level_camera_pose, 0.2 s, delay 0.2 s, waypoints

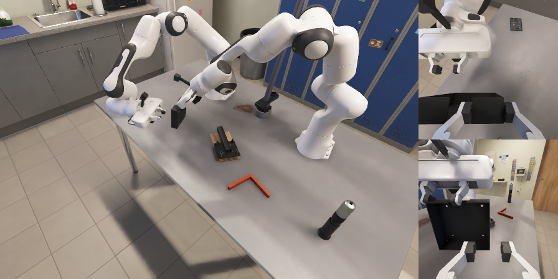R -221 649 842, 96 -2 -29, -29 0 -96, 34. L -119 601 905, -67 71 22, 31 0 95, 42. Camera 841, 1 69 72, 100 -2 0
R445662460596498471471500404034 L470650476433571522531500595042

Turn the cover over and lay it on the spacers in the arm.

R437666465590525464463500407040 L472657474451584523543500590032
